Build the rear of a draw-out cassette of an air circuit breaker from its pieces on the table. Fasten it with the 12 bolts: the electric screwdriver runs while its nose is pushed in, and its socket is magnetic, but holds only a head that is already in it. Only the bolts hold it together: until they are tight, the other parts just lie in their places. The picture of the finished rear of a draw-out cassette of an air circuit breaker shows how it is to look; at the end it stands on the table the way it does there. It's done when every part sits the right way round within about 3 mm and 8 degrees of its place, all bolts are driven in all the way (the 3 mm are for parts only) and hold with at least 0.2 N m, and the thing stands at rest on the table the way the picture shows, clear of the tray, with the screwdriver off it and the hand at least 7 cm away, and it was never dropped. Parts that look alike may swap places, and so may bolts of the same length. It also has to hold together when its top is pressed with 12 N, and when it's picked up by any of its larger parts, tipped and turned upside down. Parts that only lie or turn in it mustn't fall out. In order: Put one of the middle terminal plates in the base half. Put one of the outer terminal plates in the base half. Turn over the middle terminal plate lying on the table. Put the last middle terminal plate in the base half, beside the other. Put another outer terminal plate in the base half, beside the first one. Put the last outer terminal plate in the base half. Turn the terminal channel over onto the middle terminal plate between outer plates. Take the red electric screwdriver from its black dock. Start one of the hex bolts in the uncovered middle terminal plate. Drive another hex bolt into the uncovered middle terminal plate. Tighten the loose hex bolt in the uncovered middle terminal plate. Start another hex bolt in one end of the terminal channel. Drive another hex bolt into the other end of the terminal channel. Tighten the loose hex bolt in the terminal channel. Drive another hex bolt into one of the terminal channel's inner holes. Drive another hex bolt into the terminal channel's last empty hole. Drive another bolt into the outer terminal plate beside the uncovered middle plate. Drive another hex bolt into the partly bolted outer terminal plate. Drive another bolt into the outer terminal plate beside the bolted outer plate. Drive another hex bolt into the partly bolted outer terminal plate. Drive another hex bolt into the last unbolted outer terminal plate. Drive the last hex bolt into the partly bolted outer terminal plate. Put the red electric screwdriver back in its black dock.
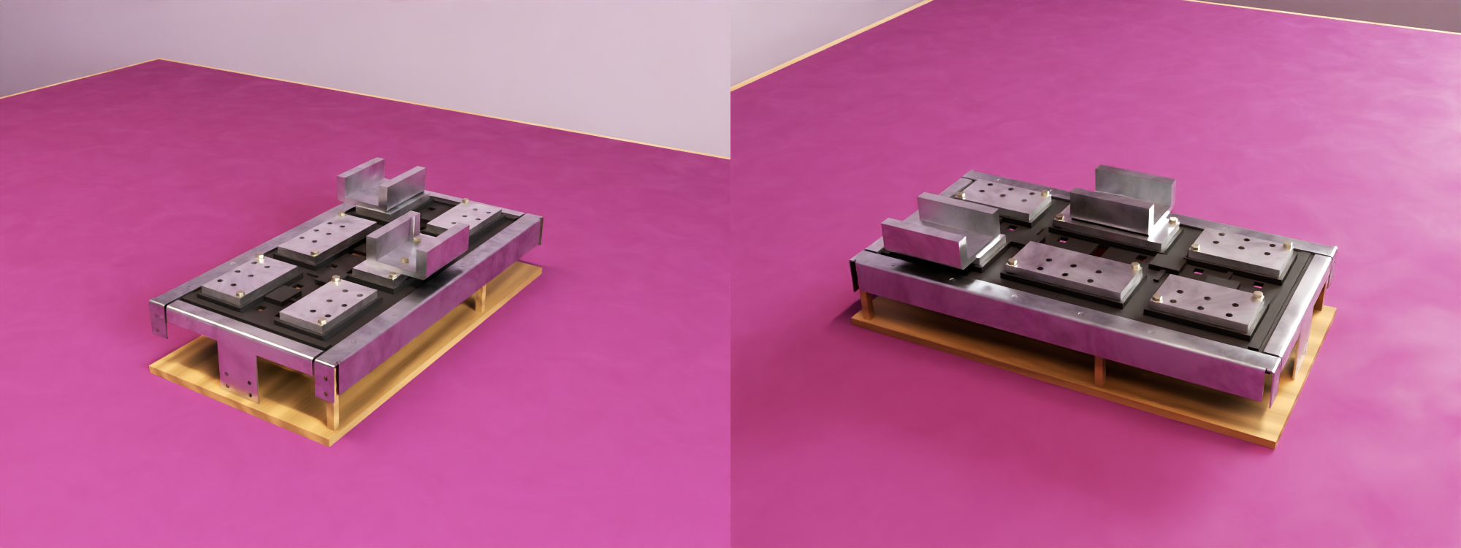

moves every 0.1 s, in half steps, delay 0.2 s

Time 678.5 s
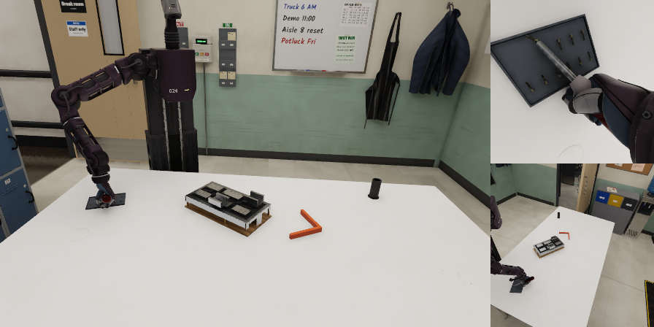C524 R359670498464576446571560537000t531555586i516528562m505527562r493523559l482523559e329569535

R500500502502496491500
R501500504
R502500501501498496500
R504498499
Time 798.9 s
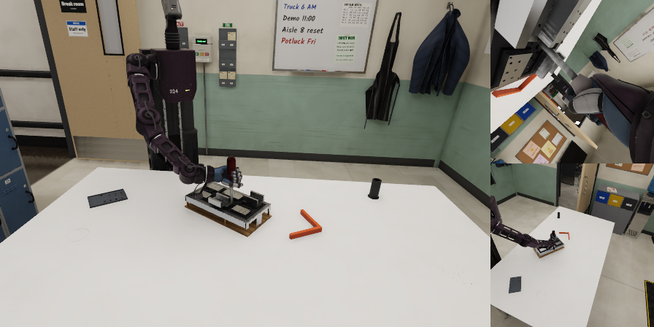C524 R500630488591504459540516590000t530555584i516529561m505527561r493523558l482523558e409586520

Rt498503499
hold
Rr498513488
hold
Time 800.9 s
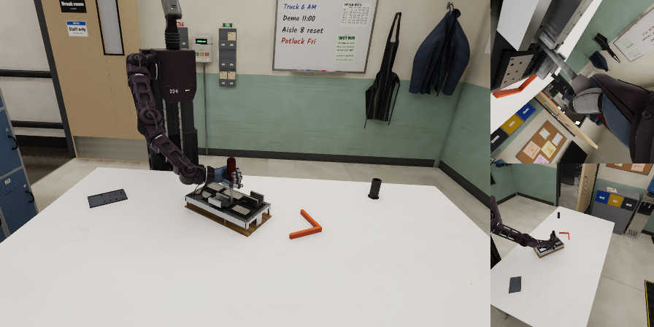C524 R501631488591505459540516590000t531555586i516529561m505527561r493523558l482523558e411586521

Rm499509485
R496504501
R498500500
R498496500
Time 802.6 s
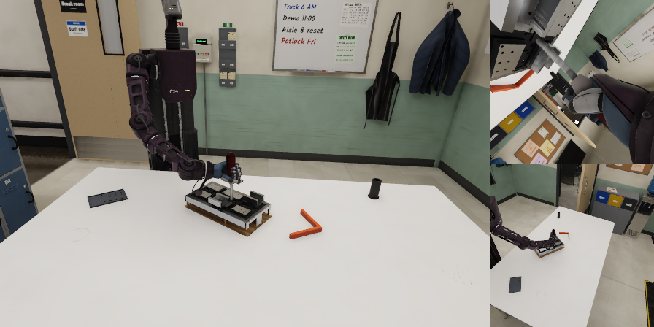C524 R500626487591503459540516590000t531555586i516529561m505527561r493523558l482523558e404589521

hold
hold
hold
hold
hold
hold
hold
Rt498504498
hold
hold
hold
Ri502510484
hold
hold
hold
Rt498504497
hold
hold
hold
hold
hold
hold
Rt498503499
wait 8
Rm500509486
Rl498511479
hold
hold
hold
hold
Ri502509483l499511479
hold
hold
hold
hold
hold
hold
Rt497503498
Rr499513488
hold
hold
hold
hold
hold
hold
Rt498503498
hold
Rl499512478
Rm500509485r498512488
hold
hold
Rt498503499
hold
hold
Rr498513488
hold
Rm499509485
hold
Rl498511479
hold
hold
hold
hold
hold
hold
R500494502
R500484502
R499476502500502502500l499512479
R491472504500504502500m500509486
R481474509500508502500
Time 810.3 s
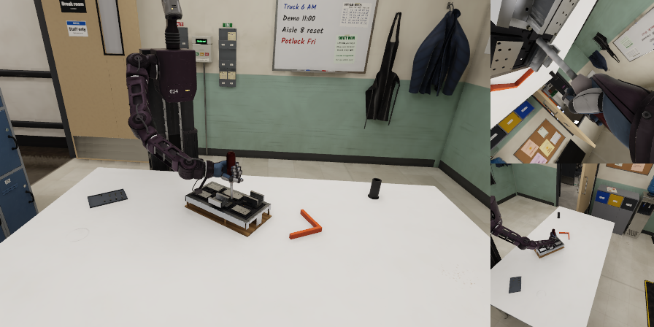C524 R500624487591503459540516590000t531555585i516529561m504527561r493523558l482523558e404589520

R465484510500516500500
R452494513500522500500
R440498516500526500500
R434498516500528502500
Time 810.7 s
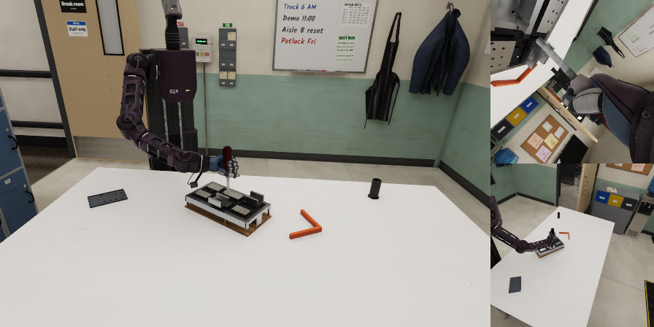C524 R495621488587504451548516586000t531555585i516529561m505527561r493523558l483523558e394588518

R437500513500528502500
R449504510498524500500
R465510508498516500500
R479514505500510500500t498504498
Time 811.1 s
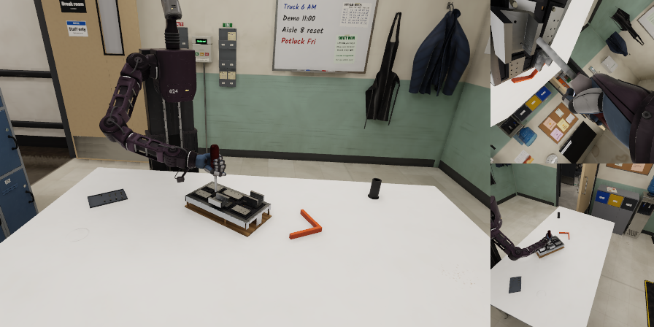C524 R482621490576505435563517576000t531555585i516529561m505527561r493523558l483523558e376592521

R490518502
R497524503
R499524504500502502500
R501518504
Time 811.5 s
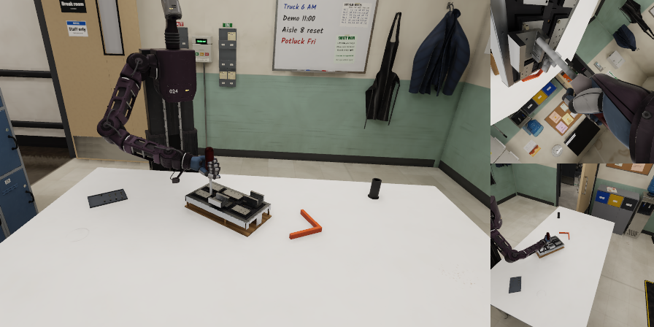C524 R478624490572504431568517571000t531555585i516529561m505527561r493523558l483523558e372596526

R501510504
hold
hold
hold
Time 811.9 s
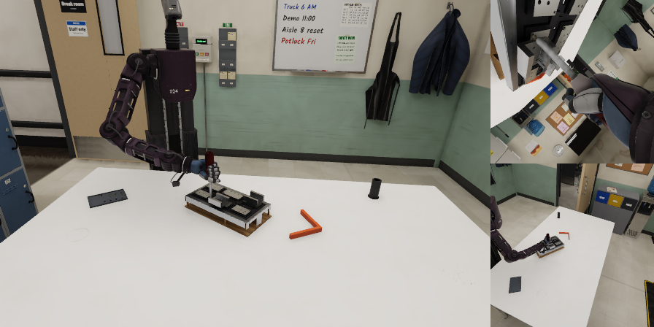C524 R478628490571505430569517571000t531555585i516529561m505527561r493523558l483523558e373599528

hold
hold
Rl498511479
hold
Rr498513489
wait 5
Rl499512479
Rr498513488
hold
Ri501509483
hold
R504500501
R506502501500500502500
R506502501
hold
R500500502
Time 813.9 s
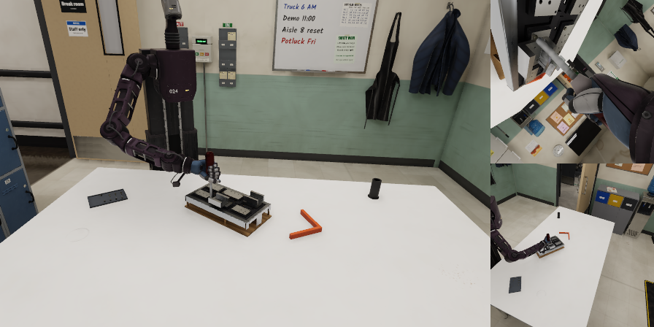C524 R478628490571505430569517571000t531555585i516529561m505527561r493523558l483523558e373599528

R500502502
Rt498503498
R501500504
R501500504
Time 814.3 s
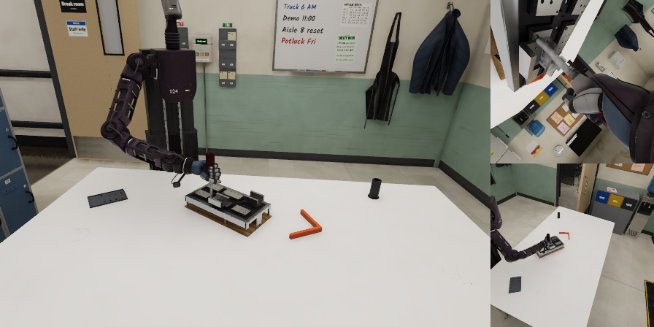C524 R478629490571505430569517571000t531555585i516529561m505527561r493523558l483523558e374599528

R500502502
R500502502i502509483
R500498502
hold
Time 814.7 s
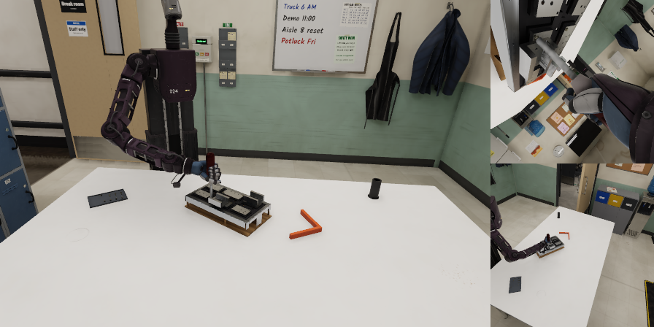C524 R478629490571505430569517571000t531555585i516529561m505527561r493523558l483523558e374599528

hold
Rr499513488
hold
Rl498511479
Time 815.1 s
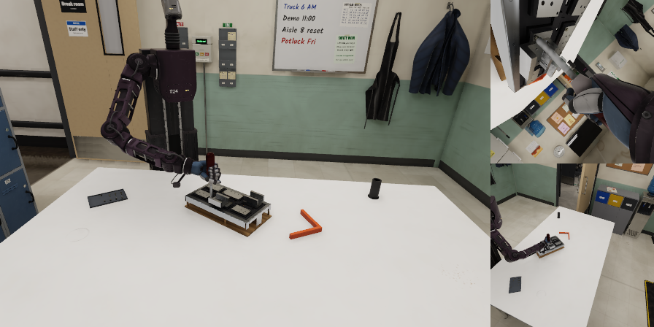C524 R478629490571505430568517571000t531555585i516529561m505527561r493523558l483523558e374599528

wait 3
Rt498503499
hold
hold
Rl499512479
Rr498513488
hold
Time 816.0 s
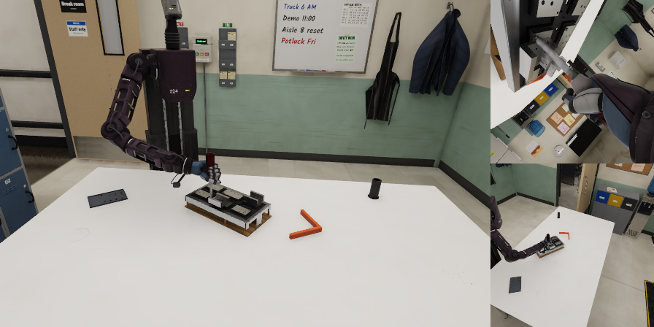C524 R478629490571505430569517571000t531555586i516529561m505527561r493523558l482523558e374599528

hold
hold
hold
R500502502
